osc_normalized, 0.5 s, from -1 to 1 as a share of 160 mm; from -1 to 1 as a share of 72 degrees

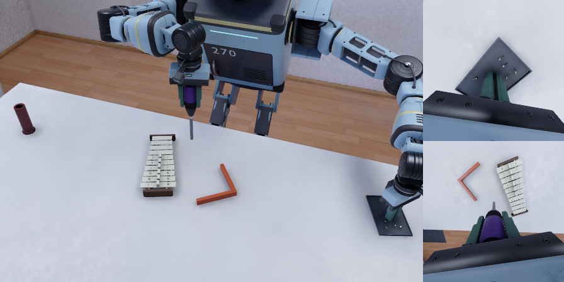R 493 -34 268, 5 0 -100, 26 -96 1, 38. L 504 608 16, 1 -1 -100, 73 -69 1, 6. Base. Camera 1372 341 965, -70 -25 -67, -33 94 0

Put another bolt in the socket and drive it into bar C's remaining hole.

[0.000, 0.000, 0.000, 0.000, 0.000, 0.000, 0.97, -0.005, -0.001, 0.024, 0.000, 0.000, 0.000, 0.61, 0.000, 0.000, 0.000]
